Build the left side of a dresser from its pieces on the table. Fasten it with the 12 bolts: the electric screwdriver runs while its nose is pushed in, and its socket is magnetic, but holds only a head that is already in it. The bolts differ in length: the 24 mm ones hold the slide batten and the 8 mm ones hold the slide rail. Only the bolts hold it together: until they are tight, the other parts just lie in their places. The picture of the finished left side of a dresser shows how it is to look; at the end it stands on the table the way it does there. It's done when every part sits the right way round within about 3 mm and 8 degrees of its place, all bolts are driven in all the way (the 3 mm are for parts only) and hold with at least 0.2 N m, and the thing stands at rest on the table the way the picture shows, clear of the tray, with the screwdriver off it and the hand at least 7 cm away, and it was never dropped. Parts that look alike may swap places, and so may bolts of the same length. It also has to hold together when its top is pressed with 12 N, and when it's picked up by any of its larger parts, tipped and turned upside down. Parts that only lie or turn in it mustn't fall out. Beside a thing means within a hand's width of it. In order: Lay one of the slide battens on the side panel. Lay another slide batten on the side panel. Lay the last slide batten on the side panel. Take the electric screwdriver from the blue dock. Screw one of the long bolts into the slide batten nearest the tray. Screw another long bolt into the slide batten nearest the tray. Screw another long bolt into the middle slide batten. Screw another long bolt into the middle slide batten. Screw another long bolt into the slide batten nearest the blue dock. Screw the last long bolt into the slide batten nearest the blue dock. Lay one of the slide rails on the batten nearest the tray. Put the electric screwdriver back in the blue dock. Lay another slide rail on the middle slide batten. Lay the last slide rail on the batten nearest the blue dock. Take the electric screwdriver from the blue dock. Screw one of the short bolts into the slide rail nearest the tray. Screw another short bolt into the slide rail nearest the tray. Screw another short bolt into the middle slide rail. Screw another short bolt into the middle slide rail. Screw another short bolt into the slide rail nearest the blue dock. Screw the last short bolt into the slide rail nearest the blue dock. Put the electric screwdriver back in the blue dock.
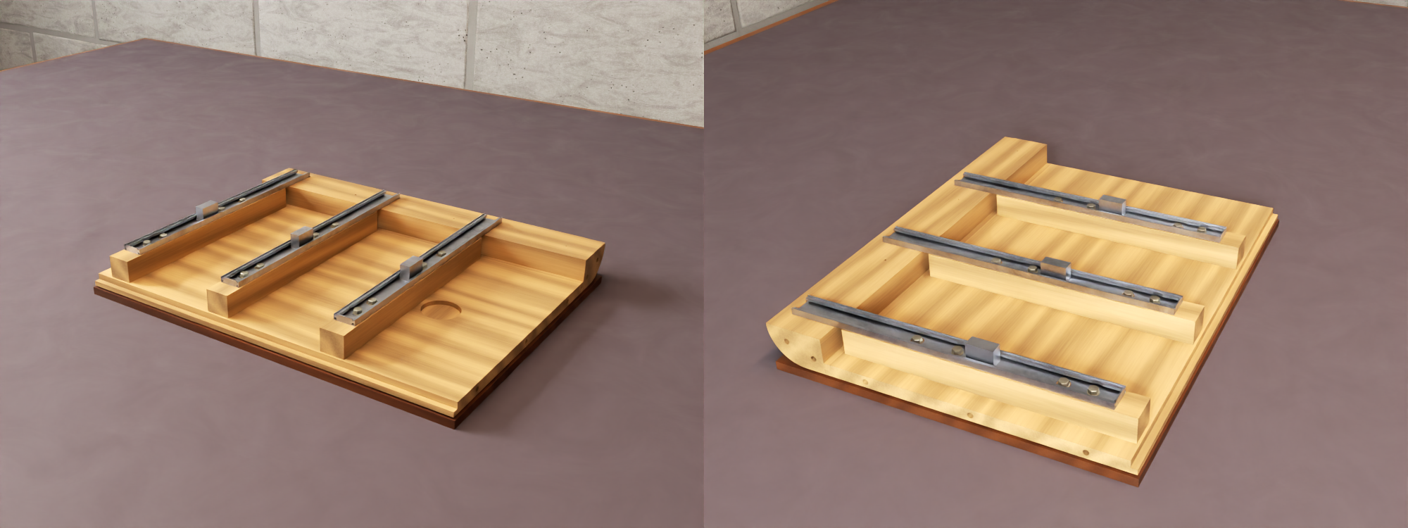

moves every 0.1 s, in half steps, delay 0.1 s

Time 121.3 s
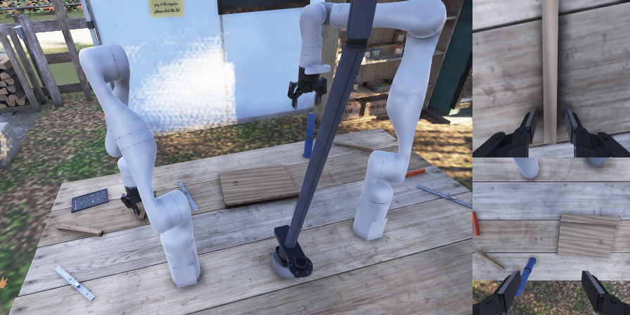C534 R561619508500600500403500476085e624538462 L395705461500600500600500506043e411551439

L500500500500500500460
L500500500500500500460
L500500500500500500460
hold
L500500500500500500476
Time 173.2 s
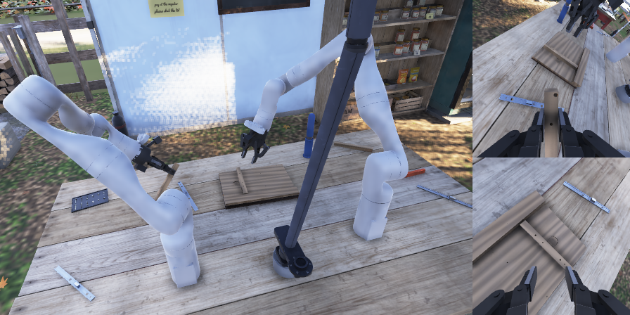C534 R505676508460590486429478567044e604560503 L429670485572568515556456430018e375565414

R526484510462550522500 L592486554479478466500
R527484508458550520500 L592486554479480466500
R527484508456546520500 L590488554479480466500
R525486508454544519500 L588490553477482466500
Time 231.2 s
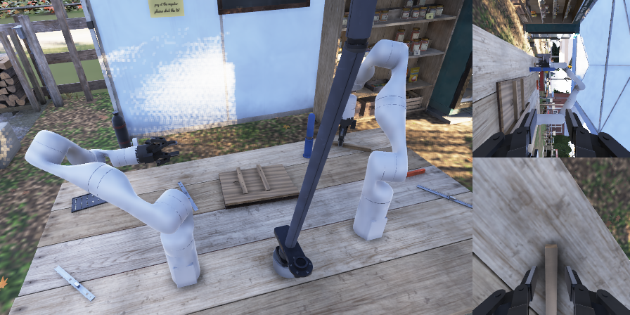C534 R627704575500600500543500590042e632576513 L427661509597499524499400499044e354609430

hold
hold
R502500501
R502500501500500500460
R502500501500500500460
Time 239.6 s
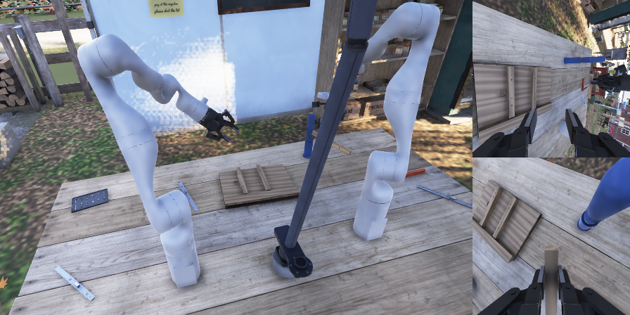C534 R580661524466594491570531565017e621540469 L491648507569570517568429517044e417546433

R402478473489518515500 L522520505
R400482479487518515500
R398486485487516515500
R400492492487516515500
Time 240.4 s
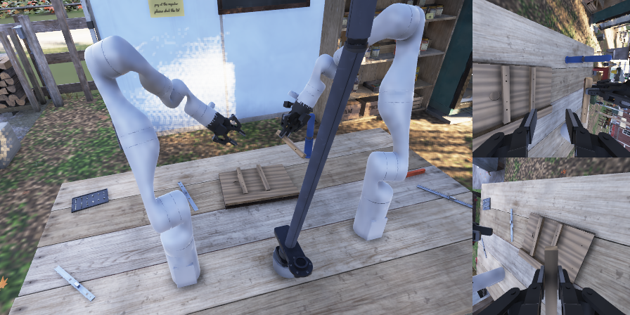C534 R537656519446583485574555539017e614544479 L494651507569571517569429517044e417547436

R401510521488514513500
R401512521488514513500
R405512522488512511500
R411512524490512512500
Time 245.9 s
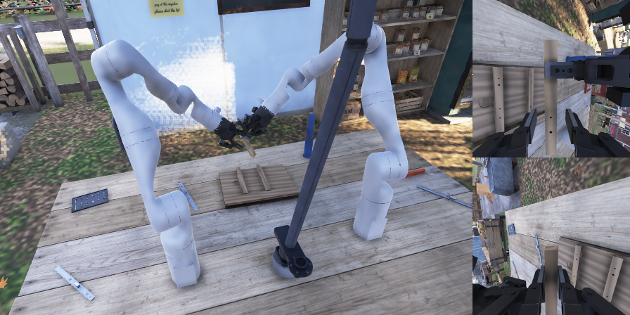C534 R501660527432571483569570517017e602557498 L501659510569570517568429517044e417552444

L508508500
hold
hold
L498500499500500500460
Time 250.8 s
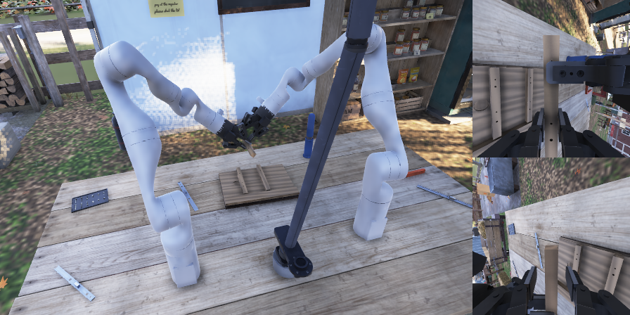C534 R501660527432571483569570517044e602557499 L502660510569570517568429517018e417552445

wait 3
R500498500
R508492502
R516482503
R531466510
R541454511
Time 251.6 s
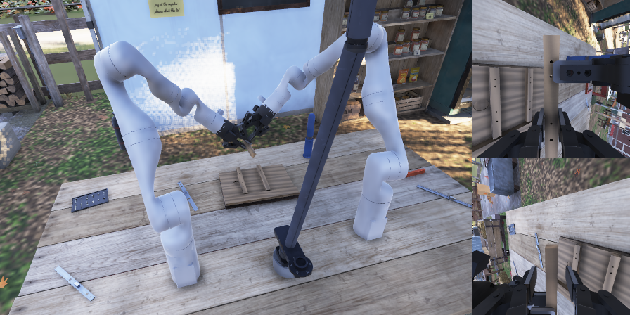C534 R503658528432571483569570517044e604555496 L502660510569570517568429517018e417552445

R551450518501500498500
R555454517500500494500
R566456523502500486500
R580458525504500480518
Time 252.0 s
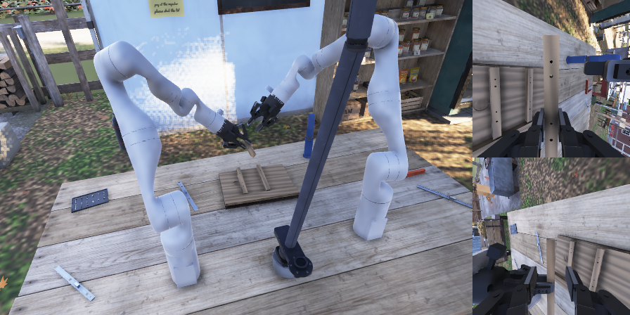C534 R514647531434573483571568518044e608549488 L502660510569570517568429517018e417552445

R589464530506500475500 L511502499498500506500
R592472535507500471500 L525508500498500514500
R582480532507498471500 L541514496497502522500
R569486528506498475500 L549518492495502528500
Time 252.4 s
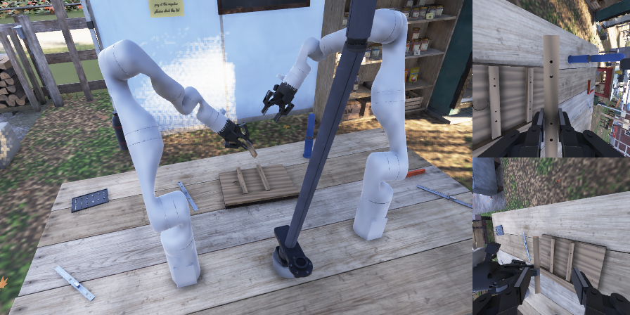C534 R533640538448585488582553520062e608545481 L506662510565574516572433518018e427550446

R562490524503500478500 L553518492495502530500
R560490523505500478500 L554522494495502530500
R558492522505500478500 L556526497496502532500
R556492522505500478500 L556528495496502532500
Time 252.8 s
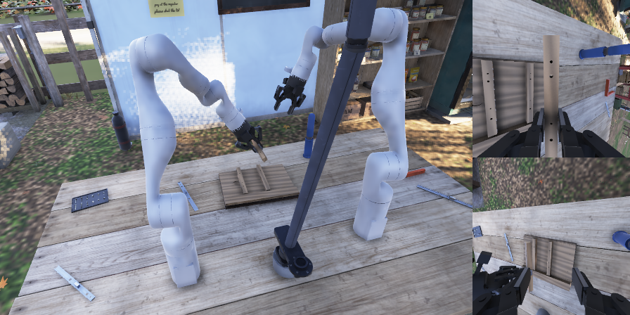C534 R547638543462592491590539522062e607544480 L517667508549587511585450519018e450548448

R564494524505500478500 L559532493496502534500
R567494525505498477500 L563538495493502536500
R573496527506500475500 L569544494493502536500
R578500531506500473500 L569554492494504538500
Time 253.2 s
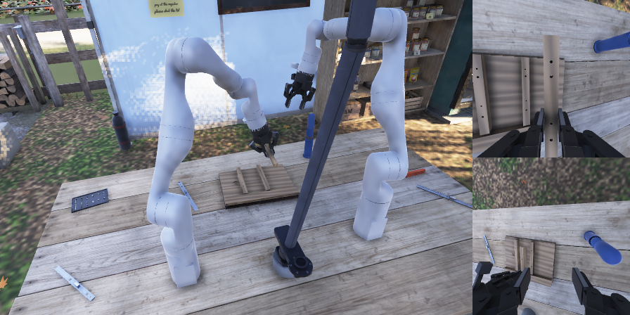C534 R561636548478597494594523523062e606544480 L530674507527596505594473519018e475554450

R589504536508500469500 L569562492492504539500
R575524530506500473500 L554564494494504532500
R550548520504500480500 L534562498496502520500
R527566508 L515562500500500508500
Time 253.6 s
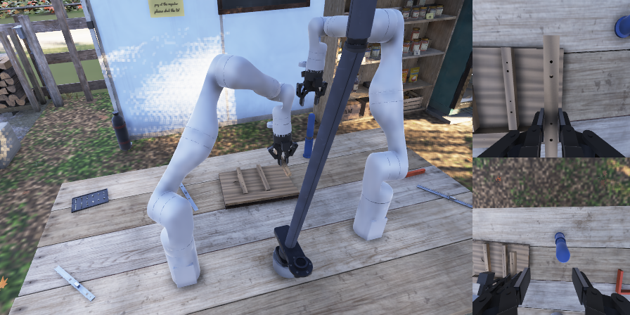C534 R577639554496600499597504524062e604545482 L543686506503600500598497517018e497569455

R511572504502500494500 L504560499
R502574501 L502548501500500500500
R501574498 L502536501
R503558499 L502520501
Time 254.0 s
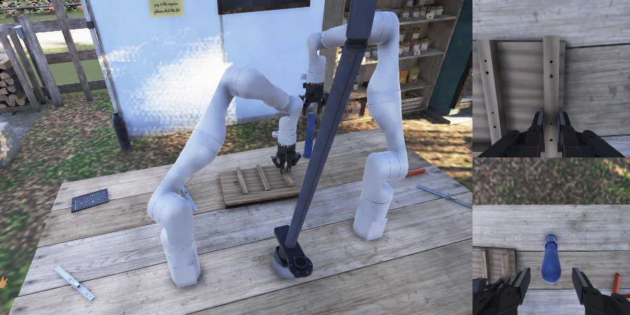C534 R580655555500600499597500524062e603548486 L544697506500600499598500517018e501575458

R500542500
R499520502
R500508500
hold
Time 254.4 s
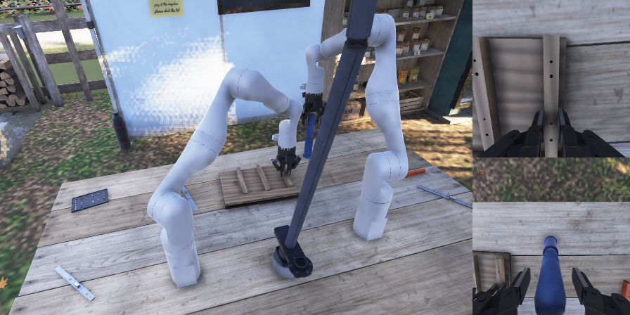C534 R580662555500600500597500524062e603549488 L544699506500600499598500517018e501575458

hold
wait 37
R500500500500500500460
R500500500500500500460 L498504499
R500500500500500500460 L498508499
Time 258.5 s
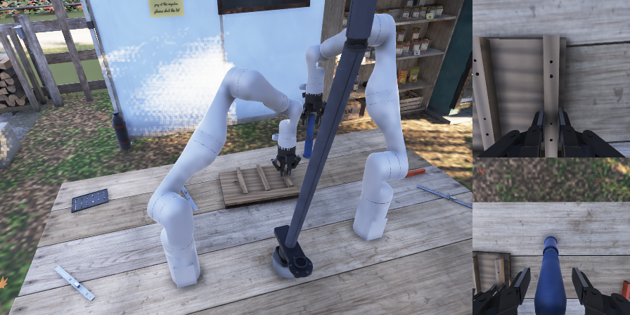C534 R580662555500600500597500524055e603549488 L544699506500600500598500517018e501575458

R500500500500500500460 L498510499
R500500500500500500490 L498506499
R500500500500500500490 L499504502
R500500500500500500490 L500504500
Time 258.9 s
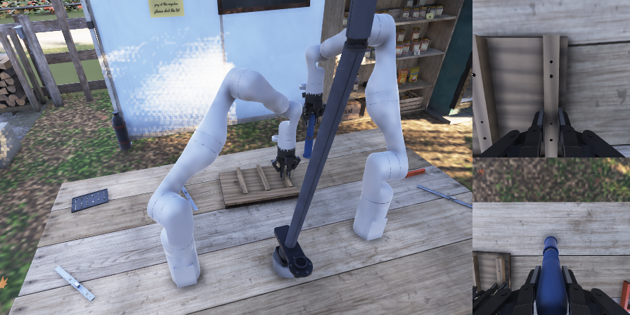C534 R580662555500600500597500524032e603549488 L544701506500600500598500517018e501576458

L500504500
R500498500
R500490500
R500478500
R500454500
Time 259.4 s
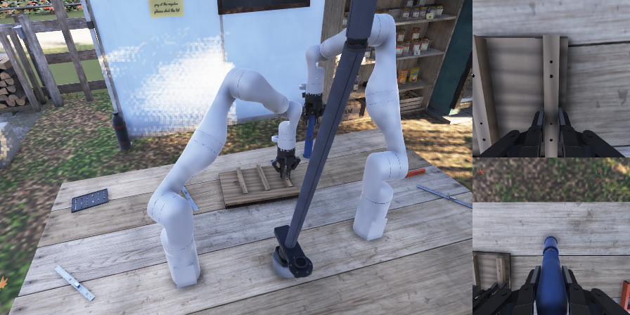C534 R580661555500600500597500524032e603548487 L544701507500600500598500517018e501576459

R502434501
R502420501
R499420502
R499422504
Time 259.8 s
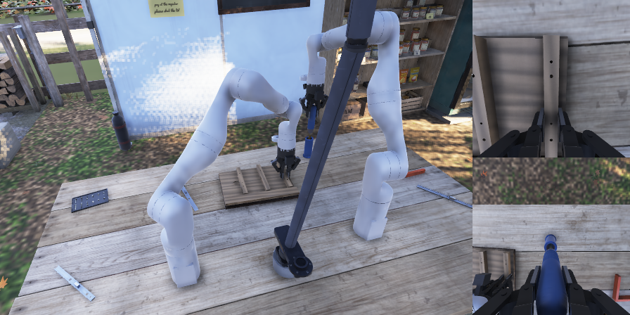C534 R580647555500600500597500524032e603546483 L544701507500600500598500517018e501576459

R501430504
R501448503
R500464500
R500482500
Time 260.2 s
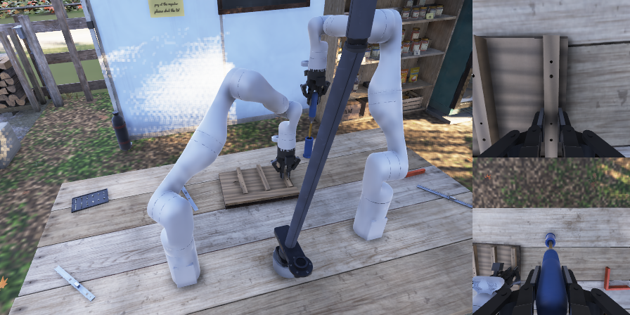C534 R580634556500600500597500524032e603545481 L544701506500600500598500517018e501576459

hold
hold
hold
hold
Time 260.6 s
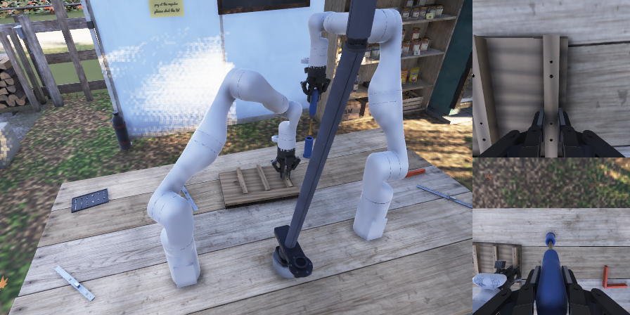C534 R580633556500600500597500524032e603545481 L544701506500600500598500517018e501576459

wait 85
L500502500500500500520
hold
hold
hold
hold
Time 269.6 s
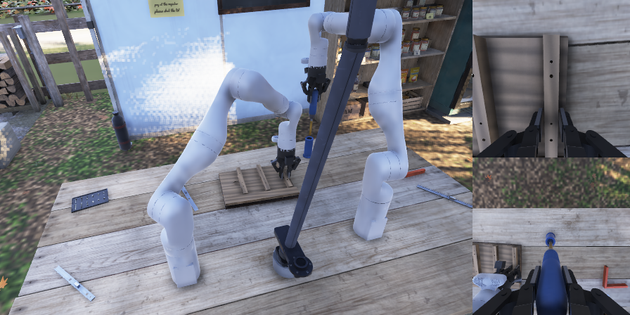C534 R580633556500600500597500524032e603545481 L544702506500600499599500517038e502576459

hold
hold
hold
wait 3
L500490500
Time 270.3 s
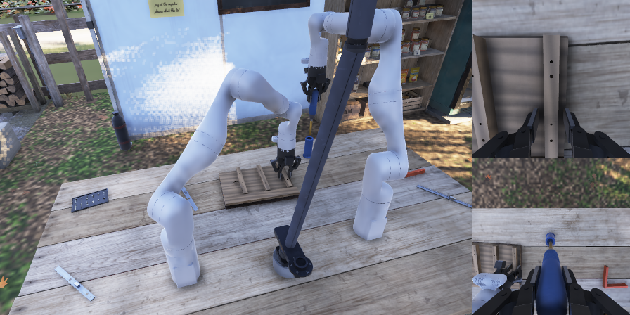C534 R580633556500600500597500524032e603545481 L544701506500600500598500517038e501576459

L498476499
R496498492501500504500 L496452501
R488496484500500506500 L490432499
R475494465502500513500 L470428497498500499500
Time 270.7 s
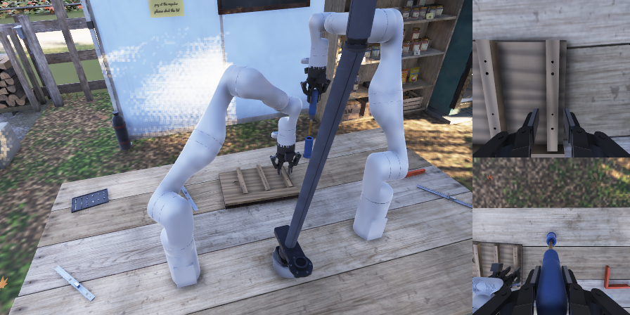C534 R579633554498600500597502524032e604544479 L543692506500600500598500517038e499571456

R461492444502500520500 L444440491496498499500
R451492430503500524500 L418466487496496499500
R444494424504500526500 L406484485494496498500
R446498420504500528500 L397494487494496498500
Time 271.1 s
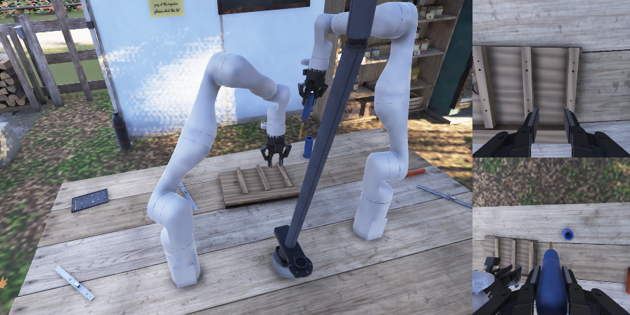C534 R569632540481598502596518524032e608538465 L527683504501600497598499519038e487561453

R444496419503500530500 L393496487494496498500
R444498419501500530500 L395494486494496498500
R442500419501500530500 L397494487494496498500
R442504419503500530500 L400494485494498498500
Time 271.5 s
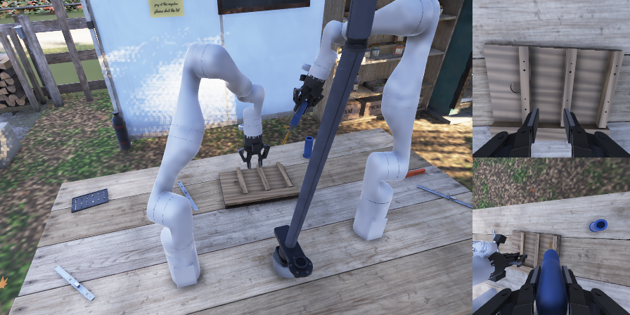C534 R557633523460592505590537524032e610534448 L504682501503600494597498522038e473554451

R440506418503500530500 L399494487494498498472
R446510420502500528500 L399496487494496498500
R447514421502500528500 L404494486496496499500
R448516425502500528500 L408496486494496498500
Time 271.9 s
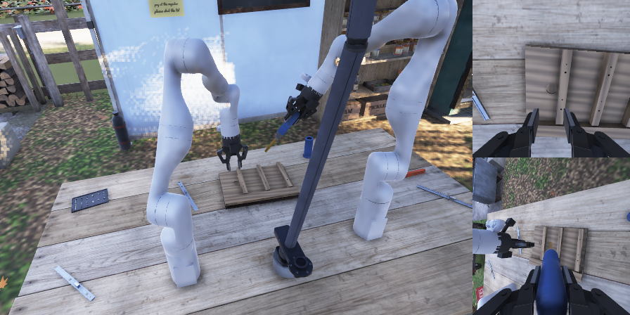C534 R544635506442581507580555525032e610532434 L483681498505599490597497524038e461550449

R452516432502498526500 L413496489
R457516438503498524500 L418498489496496499500
R460518441502500521500 L420498487496496499500
R462518446502500521500 L418496487494496498500
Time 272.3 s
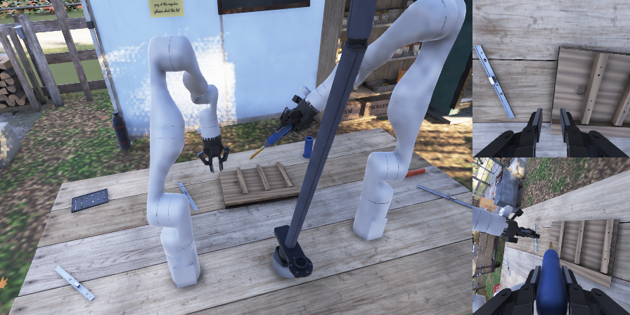C534 R535639492429570508569567527032e609532428 L465680495507599488596497527008e451548448

R470514457501500517500 L412498487
R479508468500500513500 L404500486496498499500
R487504481 L395502486494496500500
L393504487494496500500
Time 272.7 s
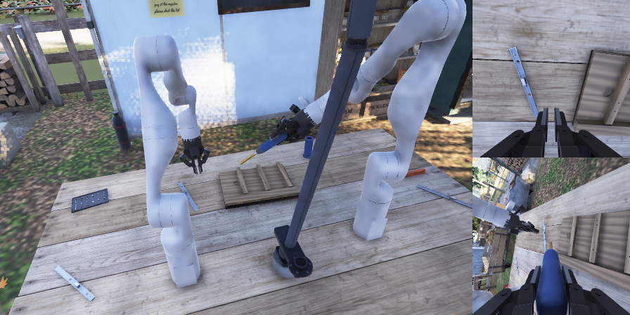C534 R530642485423563509563572527032e610532428 L444680492508598485596497529010e441548447

L394502490494496498500
L397500488494496498500
L400502485494496498500
R500498500 L400508483494496498500
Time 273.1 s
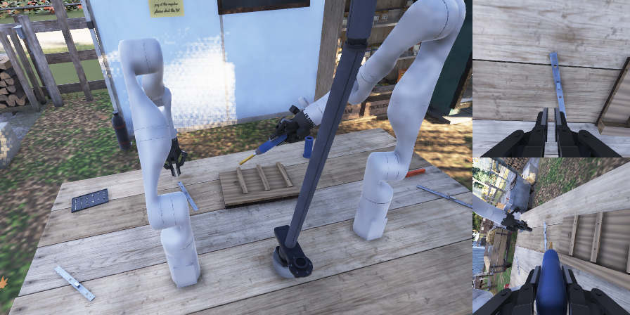C534 R530642485423563509563573527032e610532429 L422680490510598481595497532010e431550448

R500498500501500503500 L400508483496496499500
L400506485496496499500
R500498500499500502500 L396506484494496500500
L396508484494496500500
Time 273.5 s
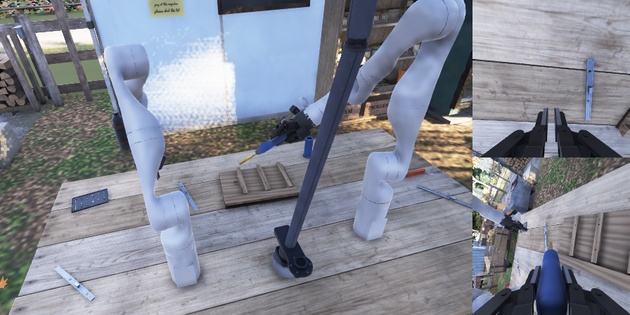C534 R529642485423563509562573528032e610532429 L400682486511597478594497535010e419555450

L398508485494498498500
L398508485494496498500
L398508485
L399510487496496501500
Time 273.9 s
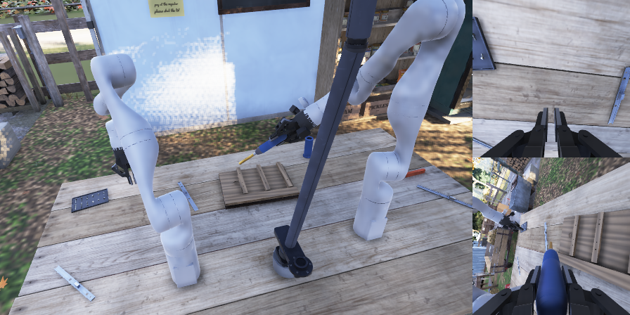C534 R529642485423563509562573528032e610532429 L378683483513596474593497537010e407562452

L397512487494496500500
L398512485494498498500
L395510482496496499500
L397508482496496499500
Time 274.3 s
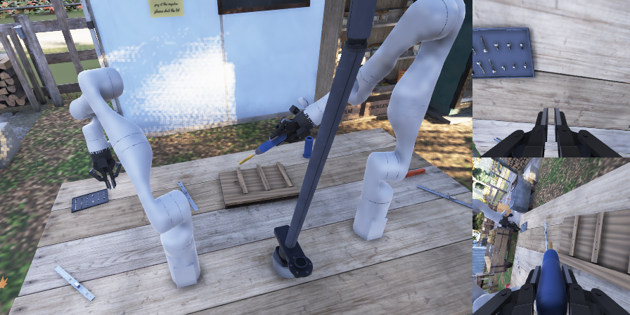C534 R529642485423563509562573528032e610532429 L355685479514595471592498540010e394572454

L398510483494496500500
L400512485494498500500
L407516490496498499500
L417520491496496499500
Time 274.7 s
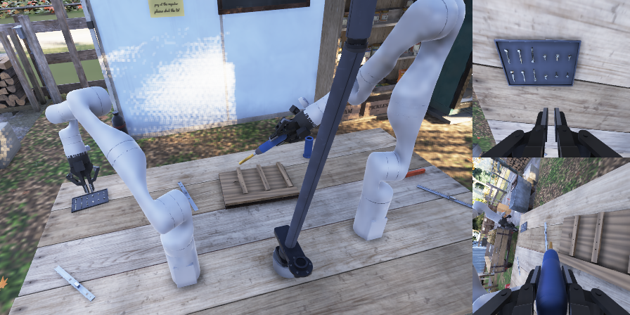C534 R529642485423563509562573528032e610532429 L334688476516593468591499542010e380588455

L435530492
L461544496497500501500
L481550500
L494550505
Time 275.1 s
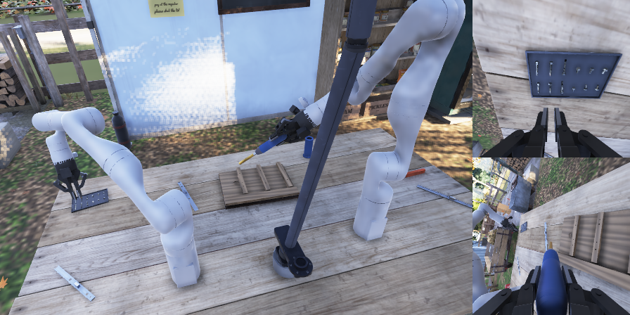C534 R529642485423563509562573528032e610532429 L324697475516593466590499543010e372603456

L499540504
L501528503500500500500
L501518503
L500512500
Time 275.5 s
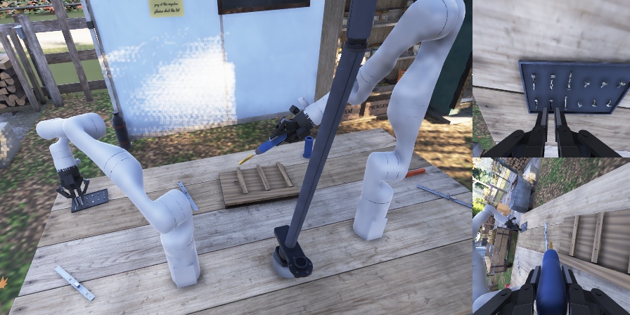C534 R529642485423563509562573528032e610532429 L324702475516593466590500543010e371607457

L500510500
L500508500
L499504502
hold
